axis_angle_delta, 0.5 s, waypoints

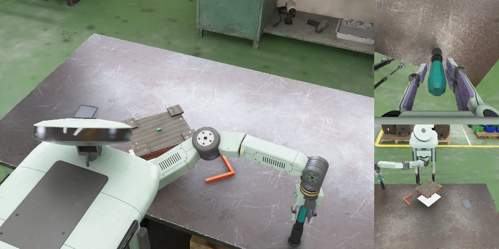R 487 -579 169, 0 0 -100, 37 -93 0, 44. Base. Camera -470 -560 1448, 67 29 -69, 39 -92 -1

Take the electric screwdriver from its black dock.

position: 0.0 0.0 -2.8; rotation: -0.99 0.14 -0.01 0.1
